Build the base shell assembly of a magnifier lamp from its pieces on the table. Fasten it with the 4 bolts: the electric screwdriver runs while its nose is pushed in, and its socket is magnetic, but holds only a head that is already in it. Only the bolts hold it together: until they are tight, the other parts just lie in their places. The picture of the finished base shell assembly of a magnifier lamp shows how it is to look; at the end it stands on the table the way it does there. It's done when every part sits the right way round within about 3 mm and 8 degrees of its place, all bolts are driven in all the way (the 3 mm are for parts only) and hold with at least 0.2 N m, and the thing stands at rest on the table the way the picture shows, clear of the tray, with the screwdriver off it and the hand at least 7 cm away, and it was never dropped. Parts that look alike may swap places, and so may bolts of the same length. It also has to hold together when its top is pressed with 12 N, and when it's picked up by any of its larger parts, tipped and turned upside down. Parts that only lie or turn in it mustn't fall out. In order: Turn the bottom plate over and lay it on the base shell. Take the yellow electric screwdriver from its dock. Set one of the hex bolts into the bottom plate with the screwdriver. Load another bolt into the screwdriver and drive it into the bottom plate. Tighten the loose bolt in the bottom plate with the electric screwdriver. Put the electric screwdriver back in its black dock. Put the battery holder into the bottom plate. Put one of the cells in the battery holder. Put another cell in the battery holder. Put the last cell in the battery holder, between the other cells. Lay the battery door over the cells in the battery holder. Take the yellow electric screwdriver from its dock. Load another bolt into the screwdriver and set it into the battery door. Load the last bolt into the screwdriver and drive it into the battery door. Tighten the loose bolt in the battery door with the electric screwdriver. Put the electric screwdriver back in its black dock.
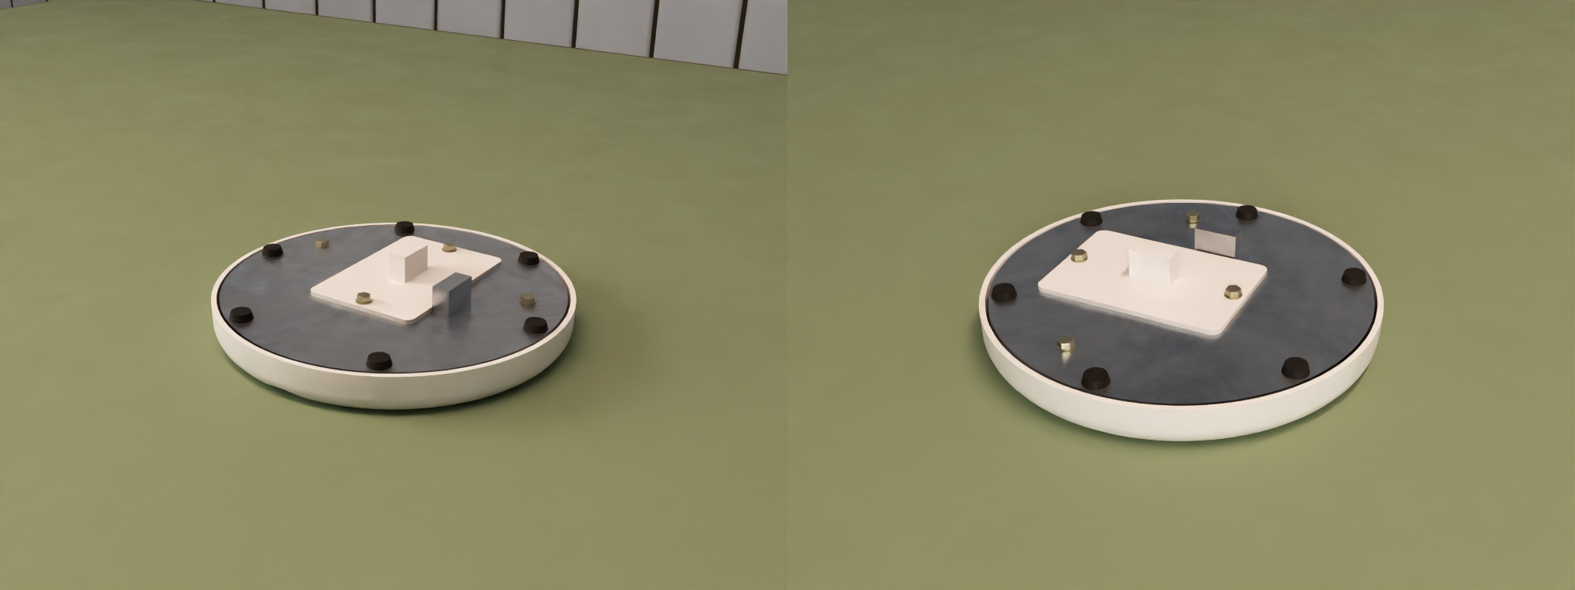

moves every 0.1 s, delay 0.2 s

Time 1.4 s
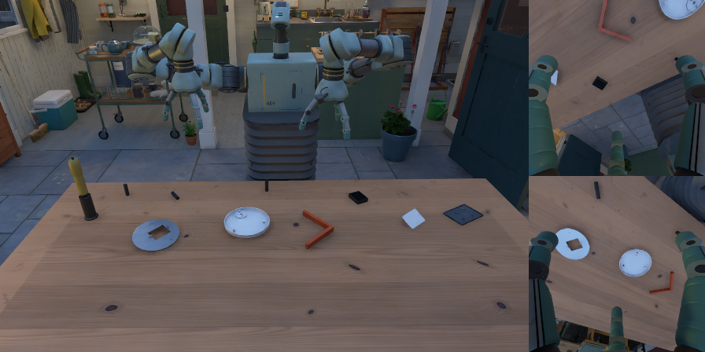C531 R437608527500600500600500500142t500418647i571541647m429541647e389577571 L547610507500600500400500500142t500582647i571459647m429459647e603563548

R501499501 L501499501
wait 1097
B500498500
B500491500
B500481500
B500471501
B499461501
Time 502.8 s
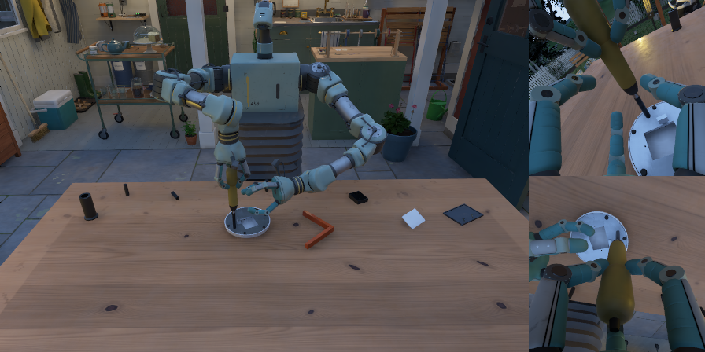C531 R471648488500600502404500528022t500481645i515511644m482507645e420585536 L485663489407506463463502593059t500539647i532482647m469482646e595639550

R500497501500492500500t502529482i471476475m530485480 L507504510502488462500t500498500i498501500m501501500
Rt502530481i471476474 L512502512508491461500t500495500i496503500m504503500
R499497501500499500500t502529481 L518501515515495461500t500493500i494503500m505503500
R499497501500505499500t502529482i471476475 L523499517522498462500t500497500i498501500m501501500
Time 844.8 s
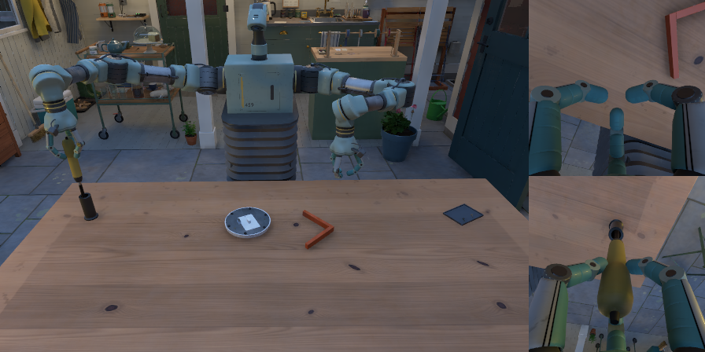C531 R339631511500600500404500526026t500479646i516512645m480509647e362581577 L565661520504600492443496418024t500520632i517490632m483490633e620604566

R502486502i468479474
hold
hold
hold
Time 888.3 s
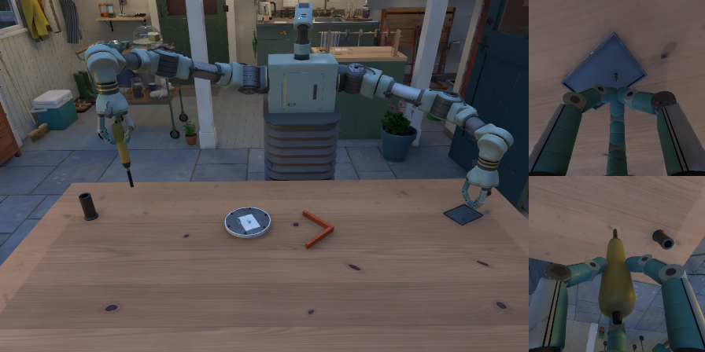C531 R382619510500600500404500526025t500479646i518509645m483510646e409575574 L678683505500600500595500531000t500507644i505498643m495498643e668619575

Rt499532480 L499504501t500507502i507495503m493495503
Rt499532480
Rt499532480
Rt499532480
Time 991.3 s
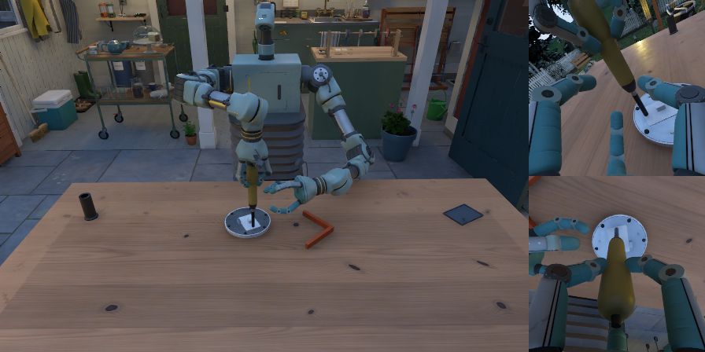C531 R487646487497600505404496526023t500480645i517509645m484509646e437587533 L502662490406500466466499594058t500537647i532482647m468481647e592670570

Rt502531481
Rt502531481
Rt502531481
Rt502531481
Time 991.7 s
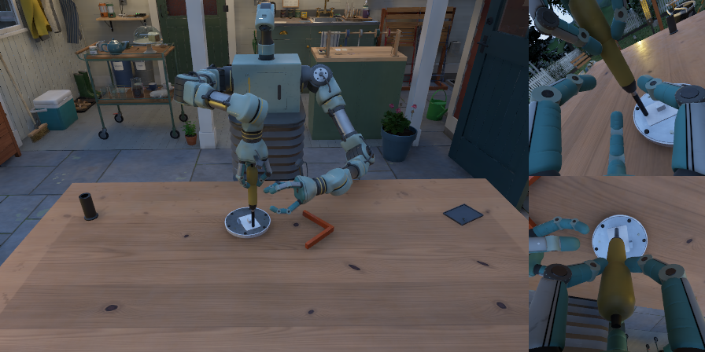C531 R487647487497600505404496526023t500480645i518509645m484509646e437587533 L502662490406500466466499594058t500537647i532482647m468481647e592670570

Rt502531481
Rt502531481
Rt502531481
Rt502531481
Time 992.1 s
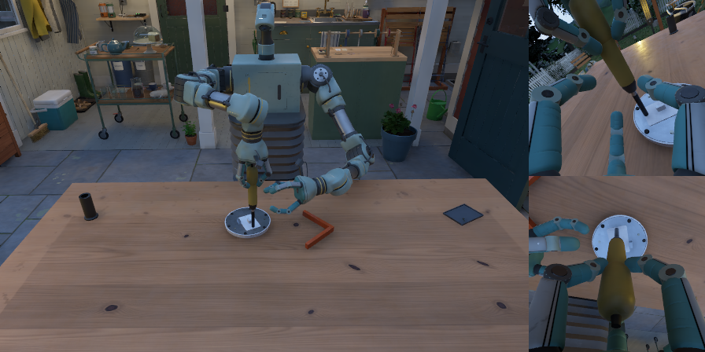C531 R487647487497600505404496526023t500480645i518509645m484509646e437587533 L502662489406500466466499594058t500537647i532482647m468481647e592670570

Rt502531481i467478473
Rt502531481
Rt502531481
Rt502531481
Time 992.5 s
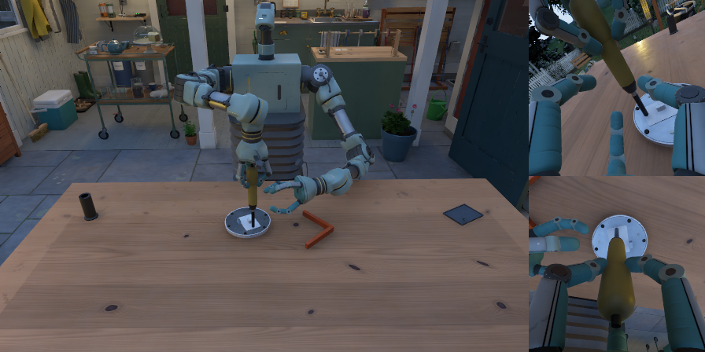C531 R487647487497600505404496526023t500480645i518509645m484509646e437587533 L502662490406500466466499594058t500537647i532482647m468481647e592670570

Rt502531481
Rt502531481
Rt502531481
Rt502531481
Rt502531481
Rt502531481
Rt502531481
Rt502531481
Rt502531481
Rt502531481
Rt502531481
Rt502531481
Rt502531481i466478473
Rt502531481
Rt502531481
Rt502530481
Rt502530481
Rt502530482
Rt502530482m529482479
Rt502530482
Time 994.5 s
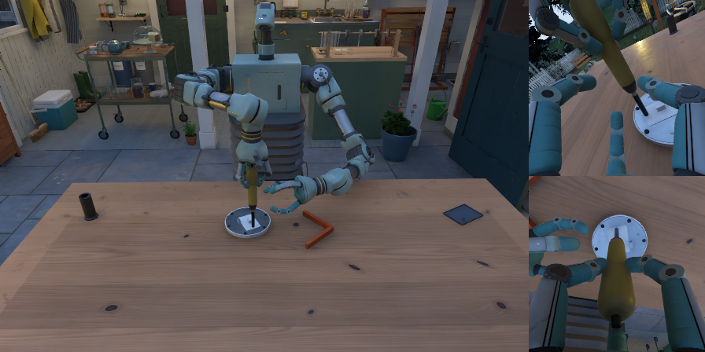C531 R487647487497600505404496526023t500480645i517509645m484509646e437587533 L502662490406500466466499594058t500537647i532482647m468481647e592670570

Rt502530482
Rt502530482
Rt502530482
Rt502530482
Rt502530482
Rt502530482i467477473
Rt502530482
Rt502530482
Rt502530482
Rt502530482
Rt502530482
Rt502530482
Rt502530482
Rt502530482
Rt502530482
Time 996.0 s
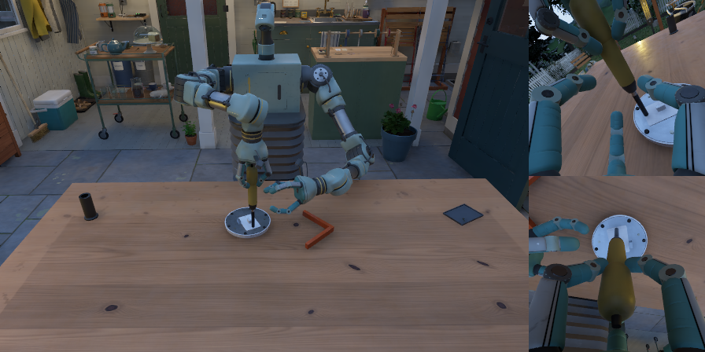C531 R487647487497600505404496526023t500480645i518509645m484509646e437587533 L502662490406500466466499594058t500537647i532482647m468481647e592670570

Rt502530482
Rt502530482
Rt502530482
Rt502530482
Rt502530482
Rt502530482
Rt502530482
R499500501t502530482
R499499501t502530482
R499497501t502530482
R499495502t502530482
R499494502t502530482
R499493502t502530482
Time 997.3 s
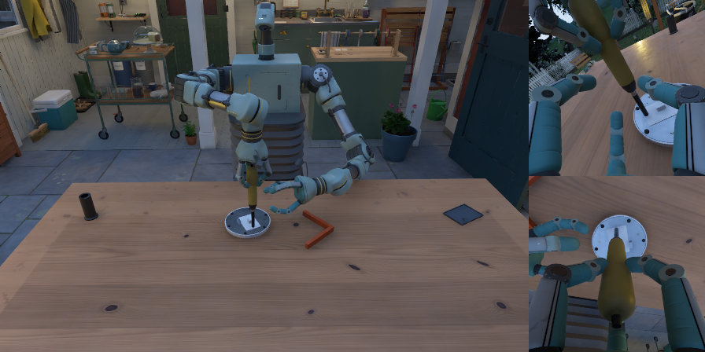C531 R487646487497600505404496526023t500480645i518509645m484509646e437587533 L502662489406500466466499594058t500537647i532482647m468481647e592670570

Rt502530482
Rt502530482
Rt502530482
Rt502530482
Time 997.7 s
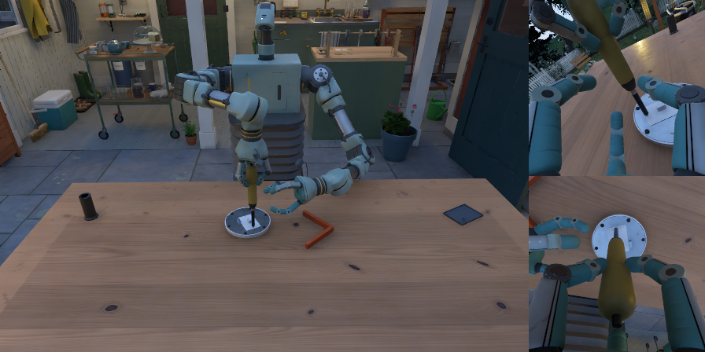C531 R486645487497600505404496526023t500480645i518509645m484509646e437586533 L502662489406500466466499594058t500537647i532482647m468481647e592670570

Rt502530482
Rt502530482
Rt502530482
Rt502530482
Rt502530482
Rt502530482
Rt502530482
Rt502530482
Rt502530482i467478473
Rt502530482
Rt502530482
Rt502530482
Rt502530482
Rt502530482
Rt502530482
Rt502530482
Rt502530482
Rt502530482
Rt502530482
Rt502530482
Rt502530482
Rt502530482
Rt502530482
Rt502530482
Rt502530482m529482478
Rt502530482
Rt502530482
Rt502530482
Rt502530482
Rt502530482
Rt502530482
Rt502530482
Rt502530482
Rt503530482
Rt503530482
Rt503530482
Rt503530482
Rt503530482
Rt503530482
Rt503530482
Rt503530482
Rt503530482
Rt503530482
Rt503530482
R499497501t503530482
Rt503530482
Rt503530482
R499498501t503530482
R499499501t503530482
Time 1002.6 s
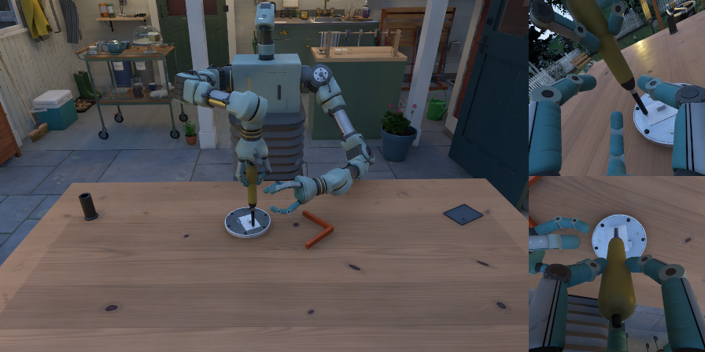C531 R486645487497600505404496526023t500480645i518509645m484509646e437586533 L502662489406500466466499594058t500537647i532482647m468481647e592670571

R500500501t503530482
R500501502t503530482
R500501502t503530482
Rt503530482
Rt503530482
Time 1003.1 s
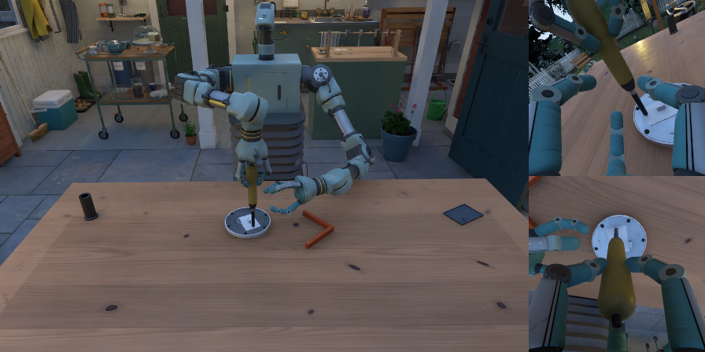C531 R487646487497600505404496526023t500480645i518509645m484509646e438586533 L502662489406500466466499594058t500537647i532482647m468481647e592670571

Rt503530482
Rt503530482
Rt503530482
Rt503530482
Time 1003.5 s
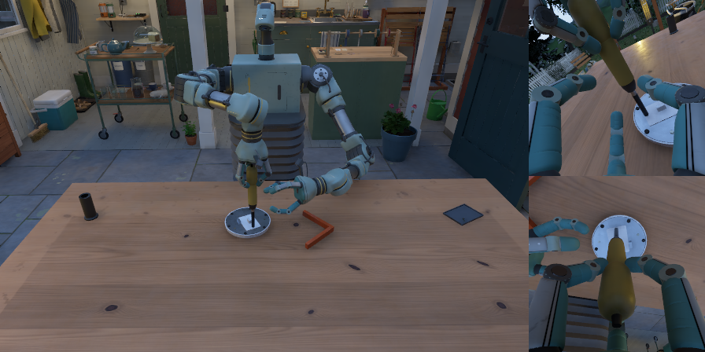C531 R487646487497600505404496526023t500480645i518509645m484509646e438586533 L502662489406500466466499594058t500537647i532482647m468481647e592670571

Rt503530482
Rt503530482
Rt503530482
Rt503530482
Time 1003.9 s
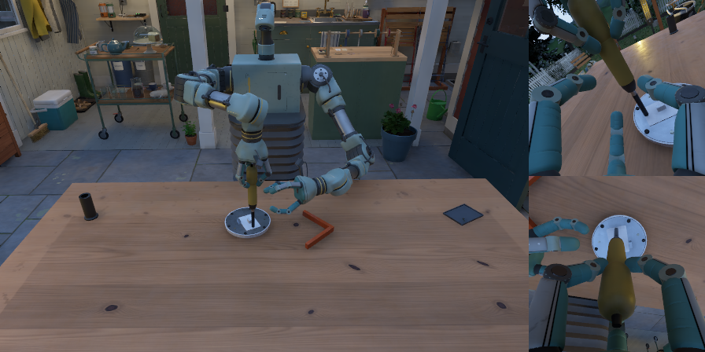C531 R487646487497600505404496526023t500480645i518509645m484509646e438586533 L502662489406500466466499594058t500537647i532482647m468481647e592670571

Rt503530482
Rt503530482
Rt503530482
Rt503530482
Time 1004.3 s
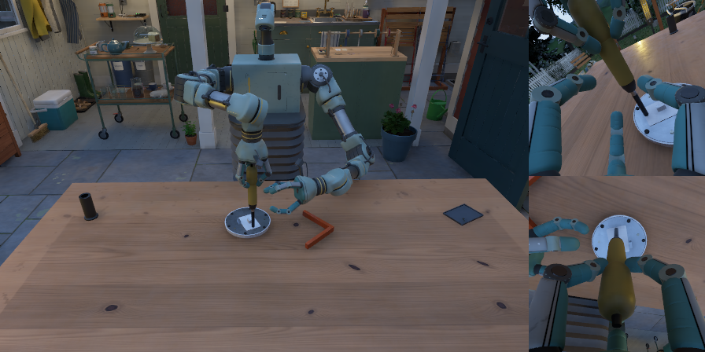C531 R487646487497600505404496526023t500480645i518509645m484509646e438586533 L502662489406500466466499594058t500537647i532482647m468481647e592670571

Rt503530482
Rt503530482
Rt503530482
Rt503530482
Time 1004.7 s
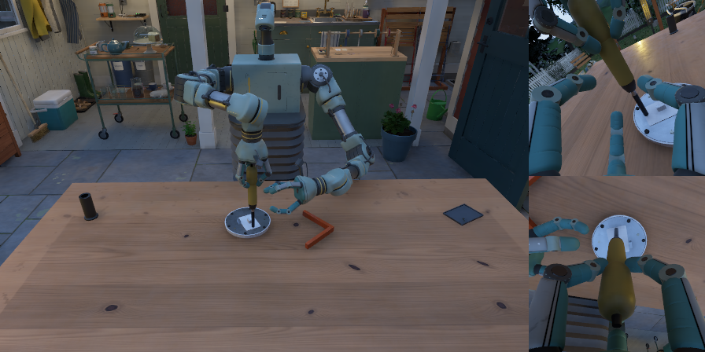C531 R487646487497600505404496526023t500480645i518509645m484509646e438586533 L502662489406500466466499594058t500537647i532482647m468481647e592670571

Rt503530482
Rt503530482
Rt503530482
Rt503530482
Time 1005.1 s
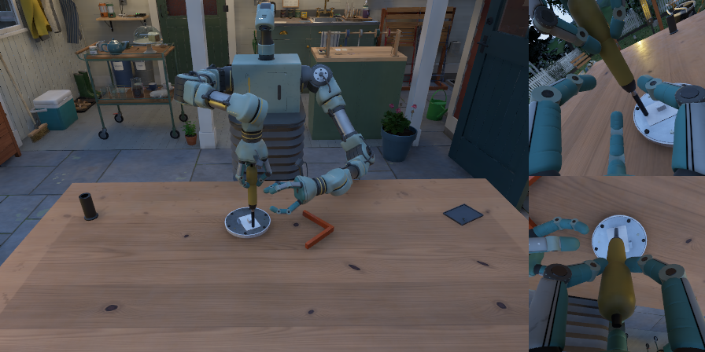C531 R487646487497600505404496526023t500480645i518509645m484509646e438586533 L502662489406500466466499594058t500537647i532482647m468481647e592670571

Rt503530482
Rt503530482
Rt503530482
Rt503530482
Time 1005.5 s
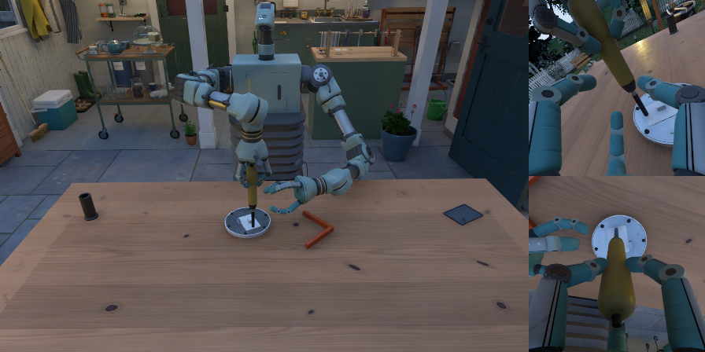C531 R487646487497600505404496526023t500480645i518509645m484509646e438586533 L502662489406500466466499594058t500537647i532482647m468481647e592670571

Rt503530482
Rt503530482
Rt503530482
Rt503530482
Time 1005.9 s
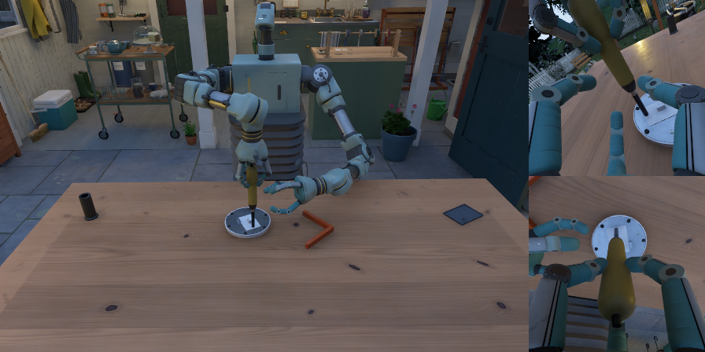C531 R487646487497600505404496526023t500480645i518509645m484509646e438586533 L502662489406500466466499594058t500537647i532482647m468481647e592670571

Rt503530482
Rt503530482
Rt503530482
Rt503530483i466478473
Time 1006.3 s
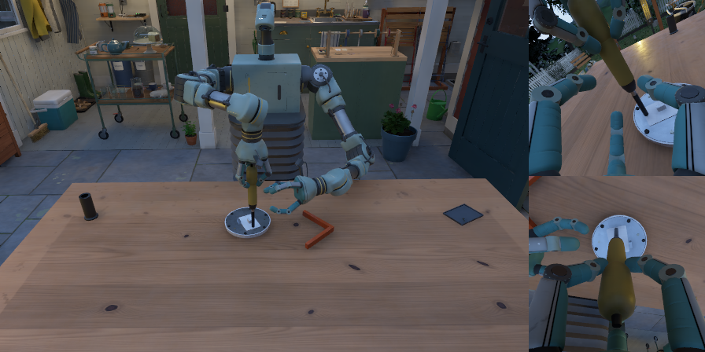C531 R487646487497600505404496526023t500480645i518509645m484509646e438586533 L502662489406500466466499594058t500537647i532482647m468481647e592670571

Rt503530483
Rt503530482
Rt503530482i466478472
Rt503530482
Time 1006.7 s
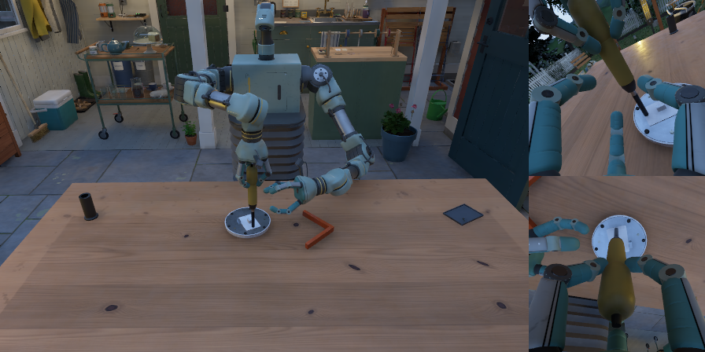C531 R487646487497600505404496526023t500480646i518509645m484509646e438586533 L502662489406500466466499594058t500537647i532482647m468481647e592670571

Rt503530482
Rt503530482
Rt503530482
Rt503530482
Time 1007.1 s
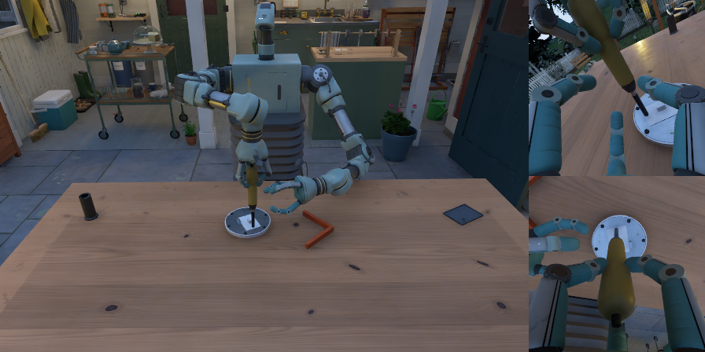C531 R487646487497600505404496526023t500480646i518509645m484509646e438586533 L502662489406500466466499594058t500537647i532482647m468481647e592670571

Rt503530482
Rt503530482
Rt503530482
Rt503530482
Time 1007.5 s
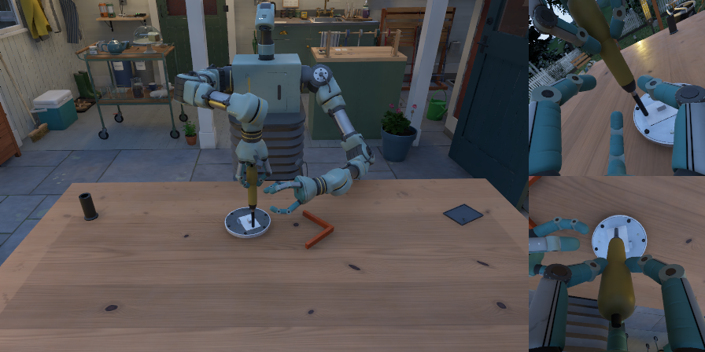C531 R487646487497600505404496526023t500480646i518509645m484509646e438586533 L502662489406500466466499594058t500537647i532482647m468481647e592670571

R499498502t503530482
R499499502t503530482
R500500502t503530482
R500501502t503530482
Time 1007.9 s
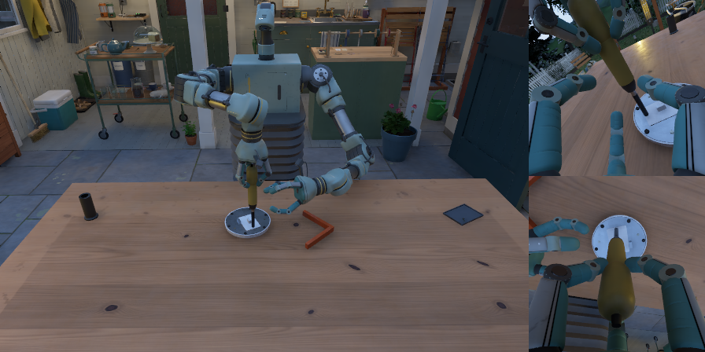C531 R487646487497600505404496526023t500480646i518509645m484509646e438586533 L502662489406500466466499594058t500537647i532482647m468481647e592670571

Rt503530482
R499502501t503530482
Rt503530482
R499503501t503530482
R499502502t503530482
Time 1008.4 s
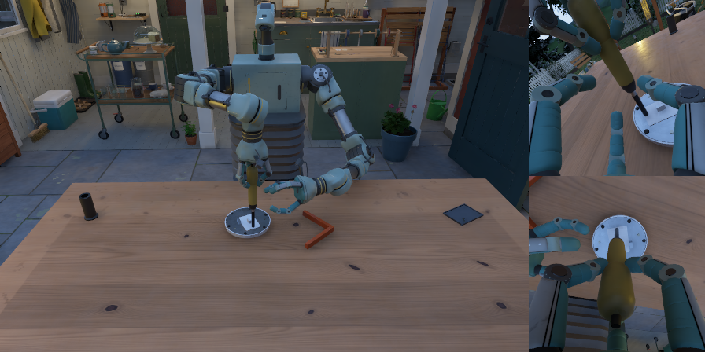C531 R487646487497600505404496526023t500480645i517509645m484509646e438587533 L503662490406500466466499594058t500537647i532482647m468481647e592670571

Rt503530482
Rt503530482
Rt503530482
Rt503530482
Rt503530482
Rt503530482
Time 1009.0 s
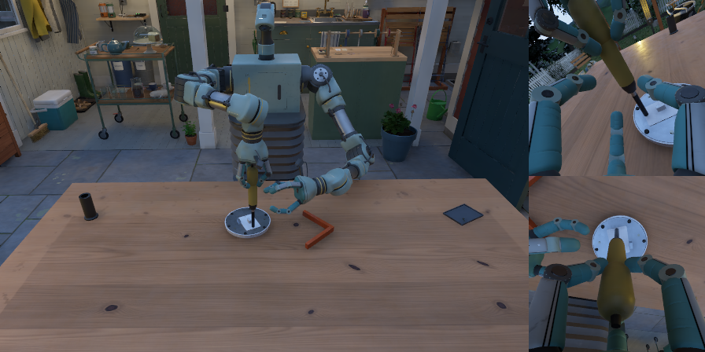C531 R487647487497600505404496526023t500480645i517509645m484509646e438587533 L502662489406500466466499594058t500537647i532482647m468481647e592670570

Rt503530482
Rt503530482
Rt503530482
Rt503530482
Rt503530482
Rt503530482
Rt503530482
Rt503530482
Rt503530482
Rt503530482
Rt503530482
Rt503530482
Rt503530482
Rt503530482
Rt503530482
Rt503530482
Rt503530482
Rt503530482
Rt503530482
Rt503530482
Rt503530482
Rt503530482
Rt503530482
Rt503530482
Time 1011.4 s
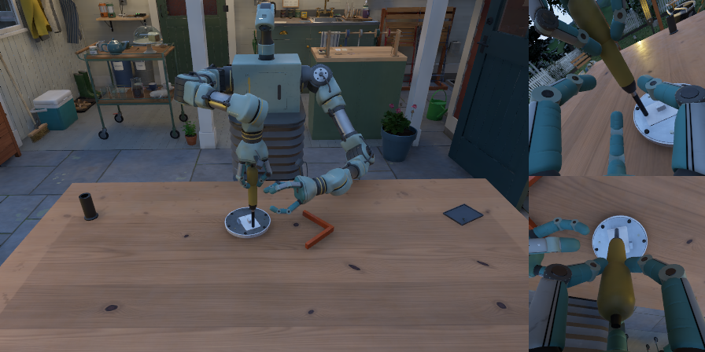C531 R487647487497600505404496526023t500480645i517509645m484509646e438587533 L502662490406500466466499594058t500537647i532482647m468481647e592670570

Rt503530482
Rt503530482
Rt503530482
Rt503530482
Rt503530482m529482479
Rt503530482
Rt503530482
Rt502530482
Rt502530482
Rt502530482i466477472
Rt502530482
Rt502530482
Rt503530482
Rt503530482
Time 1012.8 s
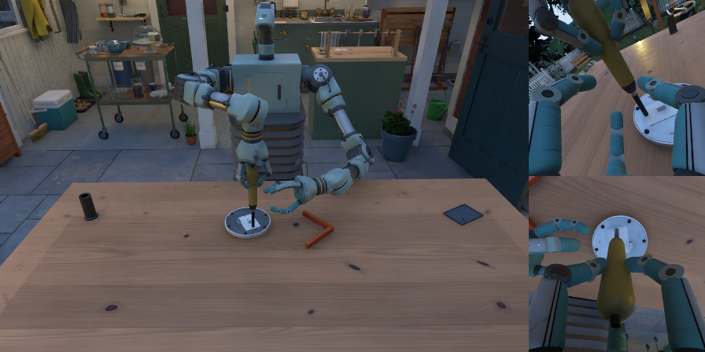C531 R487647487497600505404496526023t500480645i518509645m484509646e438587533 L502662490406500466466499594058t500537647i532482647m468481647e592670570

Rt503530482
Rt503530482
Rt503530482
Rt503530482
Rt503530482
Rt503530482
Rt503530482
Rt503530482
Rt503530482
R499499502t503530482
R498498502t503530482
R498496502t503530482
R498496502t503530482i467478473
R499494502t503530482
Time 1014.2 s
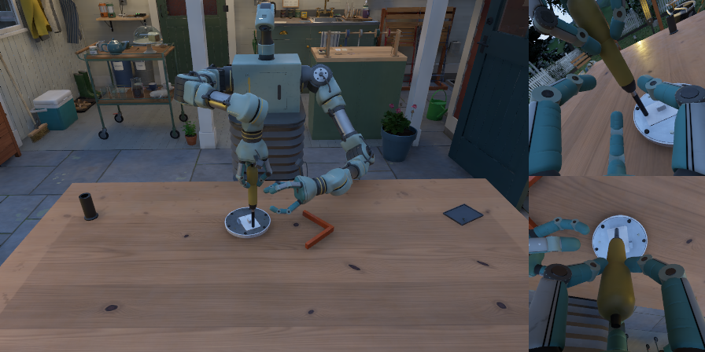C531 R487646487497600505404496526023t500480646i518509645m484509646e438587533 L502662489406500466466499594058t500537647i532482647m468481647e592670570

R499493502t503530482
Rt503530482i466478472
Rt503530482
Rt503530482
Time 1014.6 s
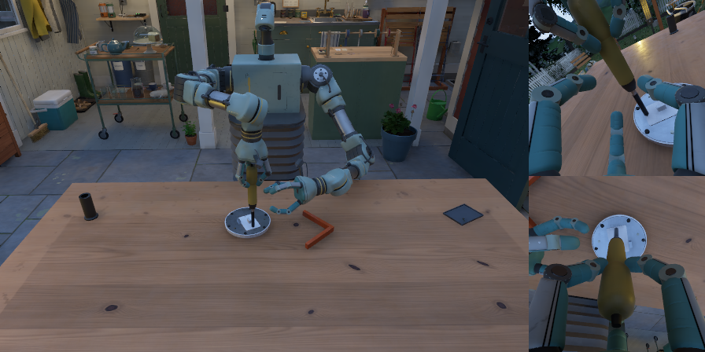C531 R486646487497600505404496526023t500480646i518509645m484509646e437586533 L502662489406500466466499594058t500537647i532482647m468481647e592670570

Rt503530482
Rt503530482
Rt503530482
Rt503530482
Rt503530482
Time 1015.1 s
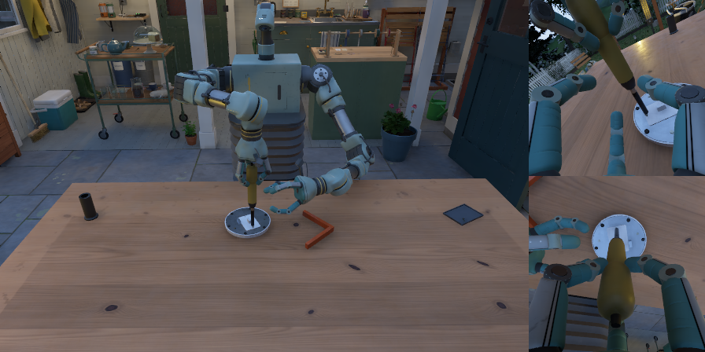C531 R486645487497600505404496526023t500480646i518509645m484509646e437586533 L502662489406500466466499594058t500537647i532482647m468481647e592670571

Rt503530482
Rt503530482
Rt503530482
Rt503530482
Rt503530482
Rt503530482
Rt503530482
Rt503530482
Rt503530482
Rt503530482
Rt503530482
Rt503530482
Rt503530482
Rt503530482
Rt503530482
Rt503530482
Rt503530482
Rt503530482
Rt503530482
Rt503530482
Rt503530482
Rt503530482
Rt503530482
Rt503530482
Rt503530482
Rt503530482
Rt503530482
Rt503530482m528482479
Rt503530482
Rt503530482
Rt503530482
Rt503530482
Rt502530482
Rt502530482
Rt502530482
Rt502530482
Rt502530482
Rt502530482
R500497501t502530482
Rt502530482
Rt502530482
R500498501t502530482
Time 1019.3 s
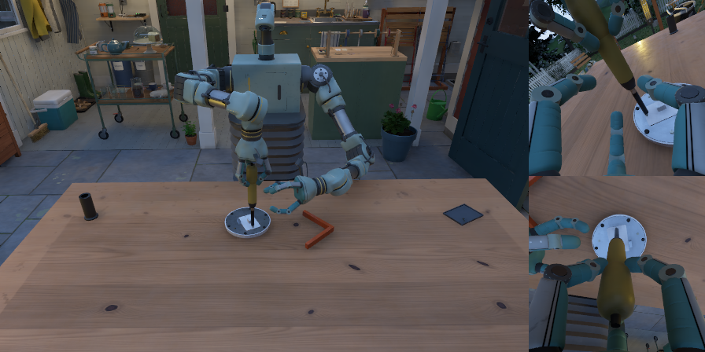C531 R486645487497600505404496526023t500480646i518509645m484509646e438586533 L502662489406500466466499594058t500537647i532482647m468481647e592670571

Rt502530482
R500499501t502530482
R500500501t502530482
R499500502t502530482
R499500502t502530482
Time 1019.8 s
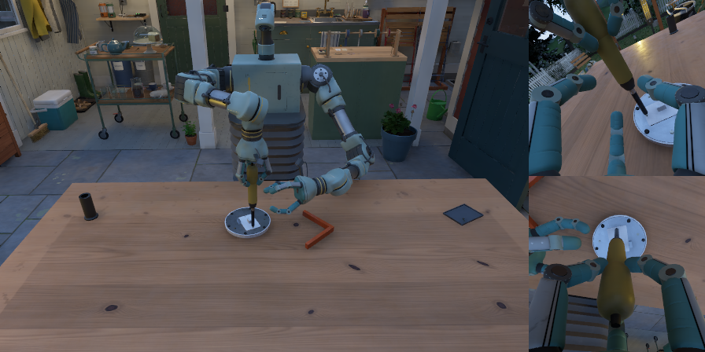C531 R487645487497600505404496526023t500480646i517509645m484509646e438586533 L502662489406500466466499594058t500537647i532482647m468481647e592670571

R499500502t502530482
Rt502530482
Rt502530482
Rt502530482
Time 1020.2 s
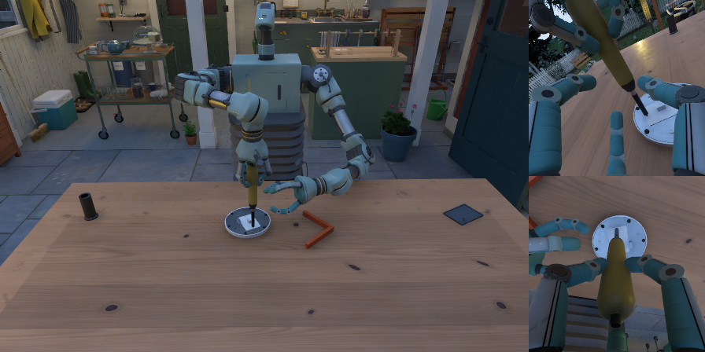C531 R487646487497600505404496526023t500480646i517509645m484509646e438586533 L502662489406500466466499594058t500537647i532482647m468481647e592670571

Rt502530482
Rt502530482
Rt502530482
Rt502530482
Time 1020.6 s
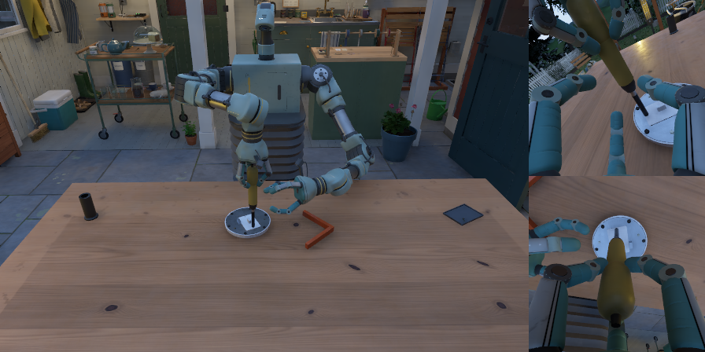C531 R487646487497600505404496526023t500480646i518509645m484509646e438586533 L502662489406500466466499594058t500537647i532482647m468481647e592670571

Rt502530482
Rt502530482
Rt502530482
Rt502530482
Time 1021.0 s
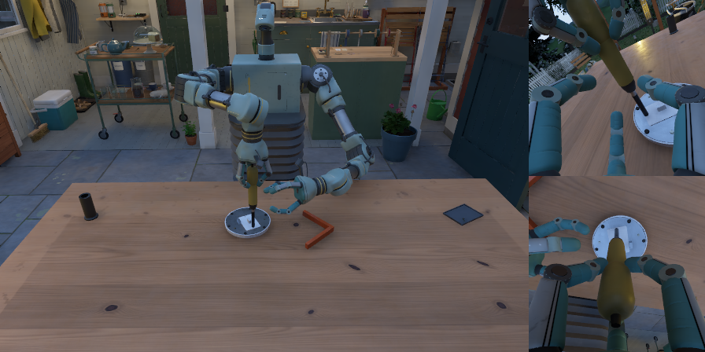C531 R487646487497600505404496526023t500480646i518509645m484509646e438586533 L502662489406500466466499594058t500537647i532482647m468481647e592670571

Rt502530482
Rt502530482
Rt502530482
Rt502530482
